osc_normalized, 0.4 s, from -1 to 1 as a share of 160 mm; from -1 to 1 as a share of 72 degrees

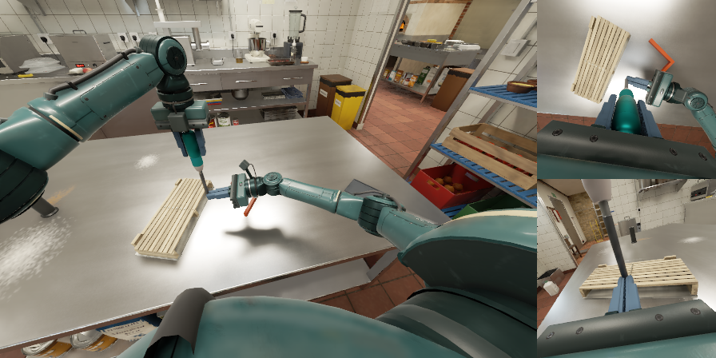R 550 4 104, 27 95 -16, 96 -27 0, 1. L 553 12 274, 1 1 -100, -25 -97 -1, 35. Base. Head -21 42. Camera 108 -30 536, 69 -26 -67, -35 -93 0

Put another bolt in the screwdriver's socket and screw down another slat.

[-0.004, -0.012, 0.003, 0.000, 0.000, 0.000, 0.99, 0.001, -0.001, -0.001, -0.005, -0.001, 0.406, 1.00, 0.000, 0.000, 0.000, 0.000, 0.000]
